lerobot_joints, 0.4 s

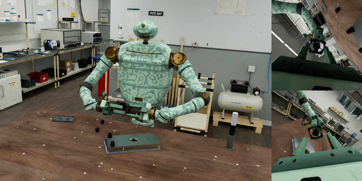R joints 32 32 -45 92 147 -62 61, 434 -22 965, -1 100 0, 71 1 71, 68. L joints 44 42 -65 96 164 -48 -47, 427 28 967, 1 -100 -2, 72 2 -70, 49. Torso joints 350. Base. Camera 1757 454 1515, -92 -27 -29, -30 95 5
{"right_j1.pos": 32.0, "right_j2.pos": 32.4, "right_j3.pos": -45.0, "right_j4.pos": 91.9, "right_j5.pos": 147.3, "right_j6.pos": -62.3, "right_j7.pos": 61.2, "right_grip.pos": 62, "left_j1.pos": 43.5, "left_j2.pos": 42.0, "left_j3.pos": -65.2, "left_j4.pos": 95.6, "left_j5.pos": 164.0, "left_j6.pos": -48.3, "left_j7.pos": -46.8, "left_grip.pos": 44, "t1.pos": 350.4, "forward.pos": 0.0, "left.pos": 0.0, "turn_left.pos": 0.0}

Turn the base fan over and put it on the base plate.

{"right_j1.pos": 31.9, "right_j2.pos": 32.3, "right_j3.pos": -45.0, "right_j4.pos": 91.8, "right_j5.pos": 147.4, "right_j6.pos": -62.3, "right_j7.pos": 61.1, "right_grip.pos": 62, "left_j1.pos": 42.6, "left_j2.pos": 40.4, "left_j3.pos": -64.2, "left_j4.pos": 95.2, "left_j5.pos": 162.9, "left_j6.pos": -47.2, "left_j7.pos": -46.3, "left_grip.pos": 38, "t1.pos": 350.6, "forward.pos": 0.0, "left.pos": 0.2, "turn_left.pos": 0.0}
